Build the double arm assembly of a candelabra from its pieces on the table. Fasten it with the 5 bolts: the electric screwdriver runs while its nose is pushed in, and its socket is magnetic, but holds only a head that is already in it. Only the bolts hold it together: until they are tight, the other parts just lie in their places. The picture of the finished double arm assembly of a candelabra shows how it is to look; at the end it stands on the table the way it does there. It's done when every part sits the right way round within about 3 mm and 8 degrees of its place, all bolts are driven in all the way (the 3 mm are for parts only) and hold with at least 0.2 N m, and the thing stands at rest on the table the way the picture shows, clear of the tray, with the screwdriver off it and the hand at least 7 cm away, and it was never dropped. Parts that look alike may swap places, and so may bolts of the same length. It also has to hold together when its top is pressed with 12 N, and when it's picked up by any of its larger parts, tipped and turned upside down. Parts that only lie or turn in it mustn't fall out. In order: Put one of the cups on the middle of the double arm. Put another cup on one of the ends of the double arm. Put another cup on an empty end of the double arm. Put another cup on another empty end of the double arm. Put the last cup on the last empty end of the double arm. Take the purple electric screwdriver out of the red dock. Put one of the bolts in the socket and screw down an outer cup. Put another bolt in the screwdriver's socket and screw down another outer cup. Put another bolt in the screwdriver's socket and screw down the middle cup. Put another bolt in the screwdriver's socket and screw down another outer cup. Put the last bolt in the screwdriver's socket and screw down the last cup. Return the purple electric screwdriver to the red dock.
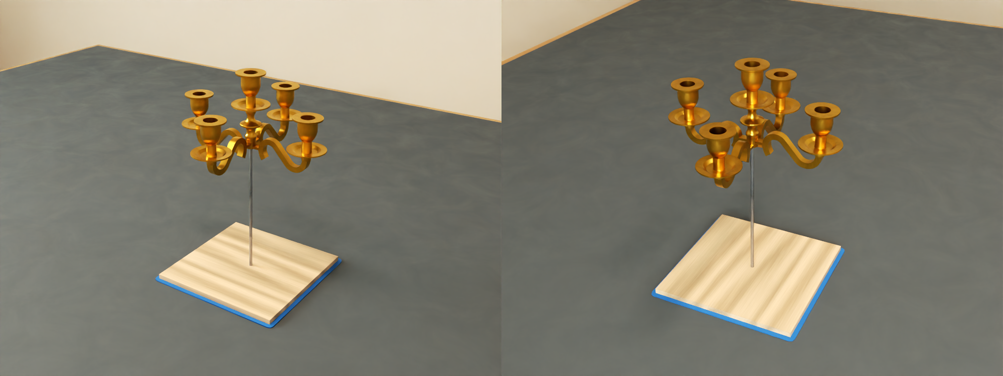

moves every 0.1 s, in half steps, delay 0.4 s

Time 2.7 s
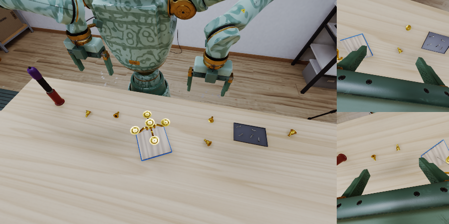C556 R434609372499600501597501477110e367549398 L536614351499600500598501478110e583540403

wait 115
B500502500
B500510500
R502498501 L502500501 B500520500
B500530500
B500538500
R502500501 B499544500
B499548500
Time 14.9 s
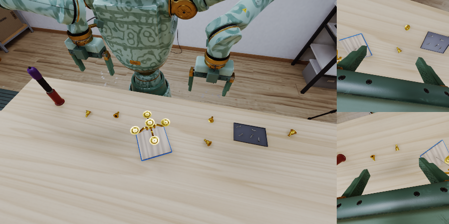C556 R436609371500600500597500477110e369549397 L538613351500600500598500478110e584540403

B500550499
B500549499
B499545500
B499539500
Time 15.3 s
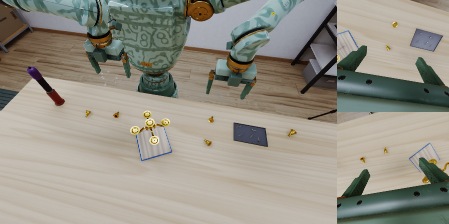C556 R453609368499600501597501477110e384549394 L556614347500600501598501478110e599540400

B500531500
B500523500
B500512500
hold
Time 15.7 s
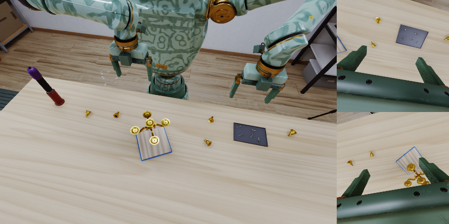C556 R473609364499600501597501477110e404549390 L576614343499600501598501478110e620540395

hold
hold
hold
hold
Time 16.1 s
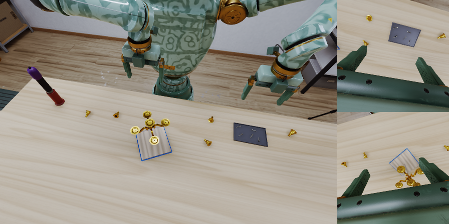C556 R481609362499600501597501477110e414549388 L584614341499600501598501478110e629540393

hold
hold
hold
hold
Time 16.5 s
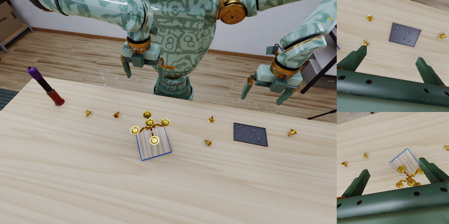C556 R481609362499600501597501477110e414549388 L583614341499600501598501478110e629540393

hold
hold
hold
hold
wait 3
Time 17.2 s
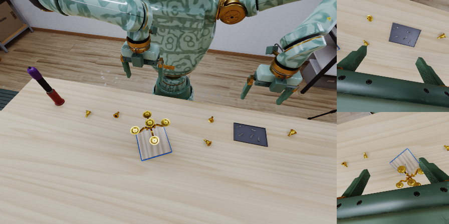C556 R481609362499600501597501477110e414549388 L583614341499600501598501478110e629540393

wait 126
R493504501500500500460 L496506505501504503460
R482512501500500500460 L492518510503510508460
R465522501500500500460 L485538520506524517460
R443534503503500499466 L478562532511542532462
R425546504 L475574540508552544500
R415552506503500499500 L474574541501556550500
R410552509 L473568541490554550500
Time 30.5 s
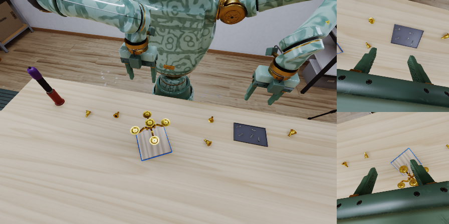C556 R478610362499600501597501477065e412550389 L582617342495600502596505473067e630542393

R407550505504500502500 L473564534477546547500
R409550506504500500500 L473564528463540543500e523634581
R415552508504500500500 L476566527450536538500e506656608
R414552510504500502500 L476568527440530532500
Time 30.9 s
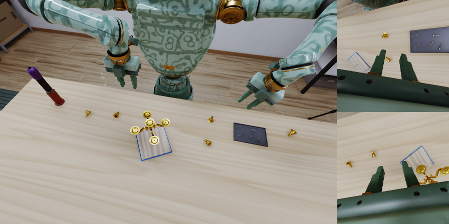C556 R459622363500600502597500477040e397557398 L576634352463592513568536436032e640568399

R415550508504500502500 L474572526434524525500
R412550503504500500500 L475566520446516517500
R412552499504500500500 L476548512467510508500
R409556500 L483528504486504503500
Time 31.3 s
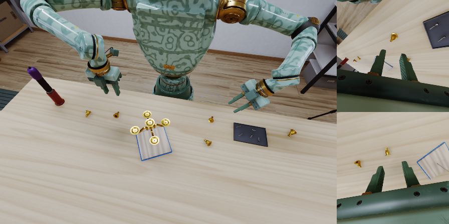C556 R442632364501600505597500478040e389562405 L572647357442581499540528413032e643591414

R409556500502500501500 L493510501496500500500
R413554501502500501500
R420552504502500501500
R436544504502500501500
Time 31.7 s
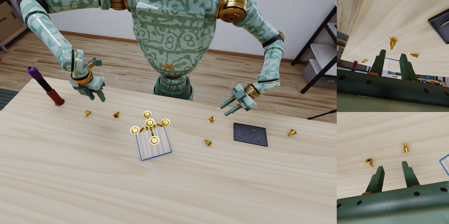C556 R423643364501600509597501478040e382567414 L567659360433571481528500404032e633617436

R460532503
R480520501
hold
R500500500
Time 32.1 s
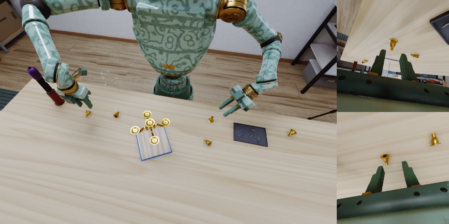C556 R405655365501599511598501478040e379572420 L567660360433571480528500404032e631618437

hold
hold
hold
hold
hold
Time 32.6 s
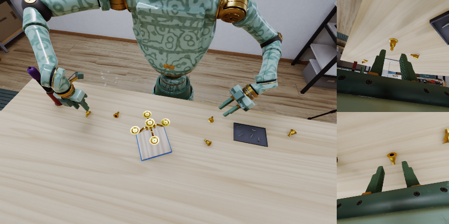C556 R401659365501599511598501478040e378574421 L567660360433571480528500404032e631618437

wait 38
R499500502500500500497
R497506501500502500508
R497514501500502500497
R500526500500504500500
R501538503500508500497
R500546504500508500500
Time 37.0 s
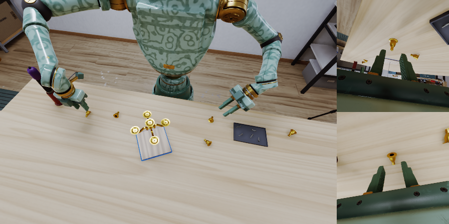C556 R401659365501599511597502478037e378574421 L567660360433571480528500404032e631618437

R500544504500506500497
R501534503
R501520503
R501510503
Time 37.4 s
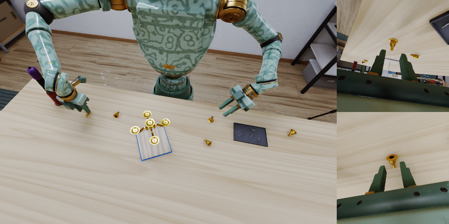C556 R401666365502599511596502474032e379577420 L567660360433571480528500404032e631618437

R501506503
R500502500
R500500500500500500497
R500498500500500500496
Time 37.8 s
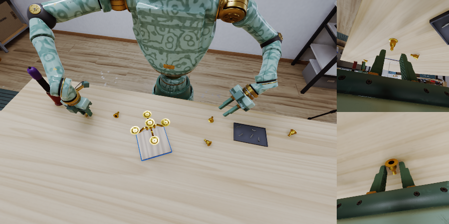C556 R401672366502599511596502472029e380581419 L567660360433571480528500404032e631618437

R500498500500500500497
hold
R500500500500500500497
hold
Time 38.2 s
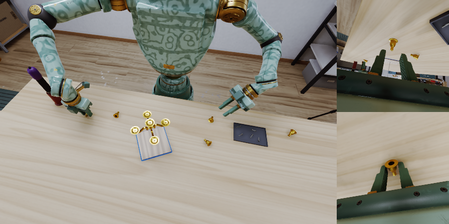C556 R401673366502599511596502472025e380581419 L567660360433571480528500404032e631618437

hold
hold
hold
hold
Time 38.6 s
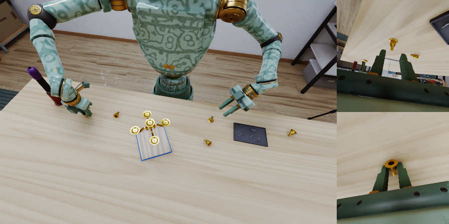C556 R401673366502599511596502472021e380581418 L567660360433571480528500404032e631618437

hold
Re495520511
hold
hold
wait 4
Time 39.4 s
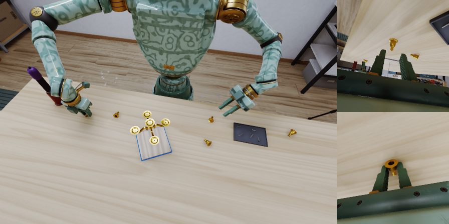C556 R401673366502599511596501472021e379584420 L567660360433571480528500404032e632619437

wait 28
R502496501 L500500500
R502482501 L492506499
R508466497498504499500 L484516498
R532446485489520495500 L472528495
R559434472478540491500 L464536494
R578434467471558486500 L468532493
R588440460465568479500 L478522495
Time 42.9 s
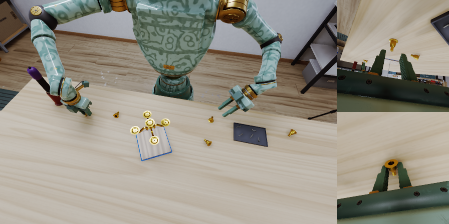C556 R401670366502599511596502471021e379583420 L565661360433571480528500404032e631619437

R586448458466570471500 L488512497
R583452456467568465500 L494506498
R577454460471562460500
R575454464473558454500 L500500500500500500475
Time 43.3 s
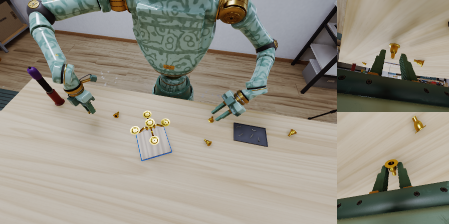C556 R415657360510599492581487443021e377580424 L559668358433571480528500404032e628624434

R573454463475552449500
R573454463480546444500
R576454468484542437500
R577456471491536432500
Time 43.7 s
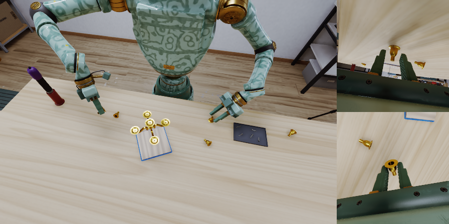C556 R432647352524589462538455419021e376583428 L558669358433571480528500404029e626626433

R577454469497530428500 L499498502500500500497
R579452465501526425500e519548486 L499498502500500500504
R584450463507520421500 L500500500
R589448463509514419500
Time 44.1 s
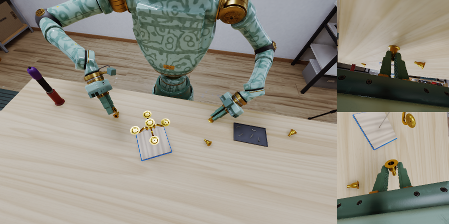C556 R449638345541569441487440421021e377590429 L558669358433571480528500404008e626626433

R592446460512510423500
R589450461514506428500
R573468463512504449500
R551490469508502469500
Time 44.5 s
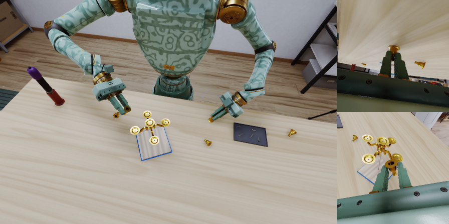C556 R469626336564538434442468425021e383604424 L558669358433571480528500404008e626626433

R530502480
R513506490500500496500
R505504498
hold
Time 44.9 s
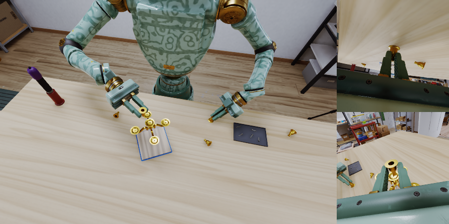C556 R484619329573519434433498425021e392614418 L558669358433571480528500404008e626626433

hold
hold
hold
hold
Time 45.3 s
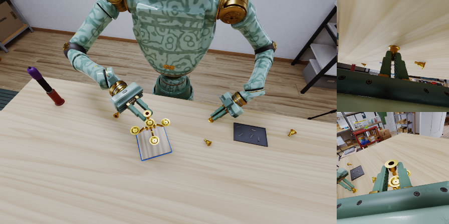C556 R487620328574516435434501425021e396617415 L557669358433571480528500404008e626626433

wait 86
R499502502
R499508502
R502510501
R504510502
R504510502
R502510501
R503510499
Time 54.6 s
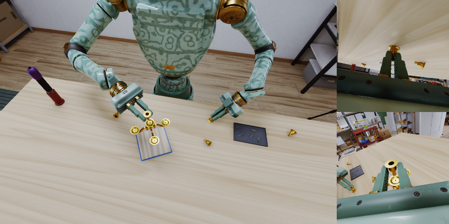C556 R487621328574516434433501425021e397618415 L557669358433571480528500404008e626626433

R504510500
R504510500
R502510501
R500508500
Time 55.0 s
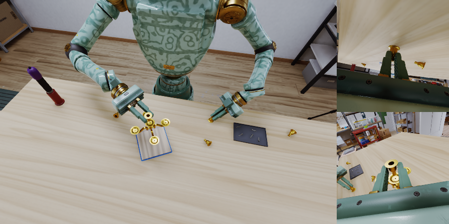C556 R487623327574516434433501425021e397619415 L558669358433571480528500404008e626626433

R500508500
hold
R501502503
R499502502
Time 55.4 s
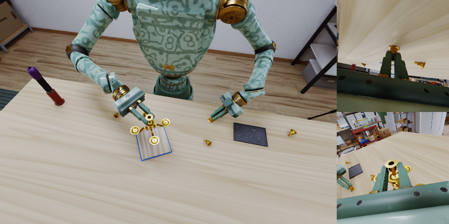C556 R488626327574516435433501425021e398620416 L558669358433571480528500404008e626626433

R500502500
R500502500
R499498502
R499498502
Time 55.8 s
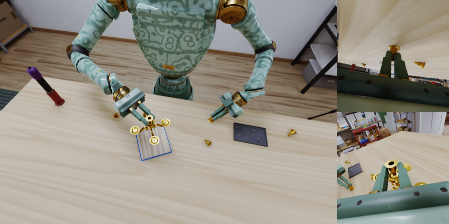C556 R488627327574516435433501425021e398620416 L558669358433571480528500404008e626626433

hold
hold
hold
hold
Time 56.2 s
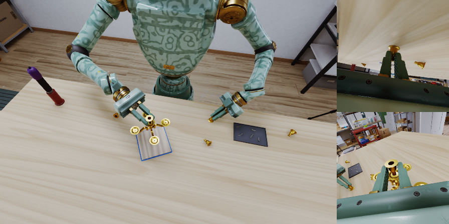C556 R488627327574516435433501425021e398620416 L558669358433571480528500404008e626626433

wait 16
R500500500
R500502500
R502502501
R502502501
hold
R499498502
hold
R500498500
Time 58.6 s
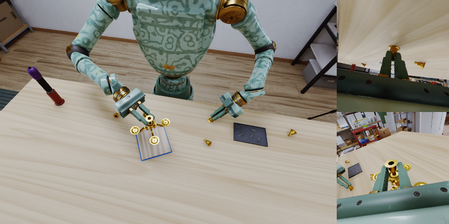C556 R488627327574516434433501425021e398620416 L558669358433571480528500404008e626626433

hold
hold
hold
hold
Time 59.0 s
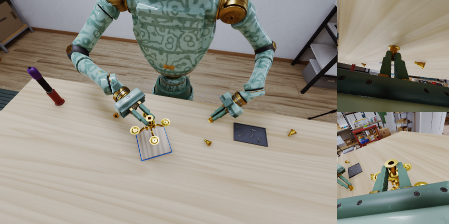C556 R488627327574516435433501425021e398620416 L558669358433571480528500404008e626626433

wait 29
L500496500
R500498500 L500486500
R500496500 L500474500494504500500
R498496504 L500470500473520493500
R497496507 L502472501450536486500
L500474500435546480500e487510531
L500478500430550476500
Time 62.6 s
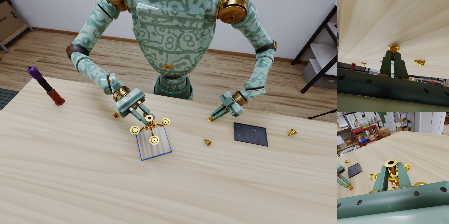C556 R488627327574516435433501425021e398620416 L558667358433571480528499404008e627625433

L500480500429550473500
L500484500429550469500
L498490504429548467500e478514538
L497498507430548465500
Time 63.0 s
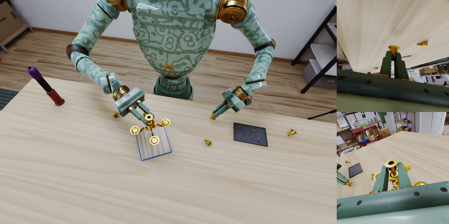C556 R487626328574516435433501425021e398620416 L558662357435570471499461408008e626625436

L497504507431548463500
L500508506430548459500
L500510504431546457500
L501514503435544454500e485500533
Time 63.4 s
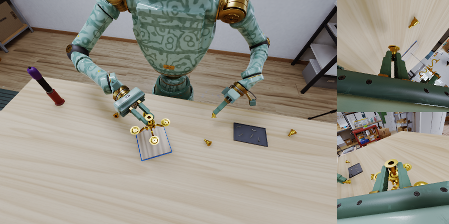C556 R487627328574516435433501425021e398620416 L558659357438567459457427447008e623627444

L500516500434544451500
L500518500435542448500e515478511
L502520501438542446500e543460490
L504520502441538448500e548456477
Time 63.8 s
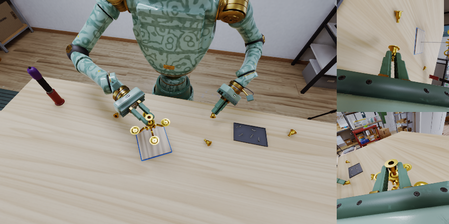C556 R487626328574516435433501425021e398620416 L558661357443561446422438512008e619628453

L502522501459528464500e533472477
L498522499478514480500e514490482
L498518499490506492500
L500510500
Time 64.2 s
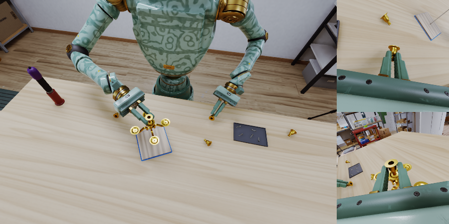C556 R487626328574516435433501425021e398620416 L558664357447557437417481552008e623624454

L499504502
hold
hold
hold
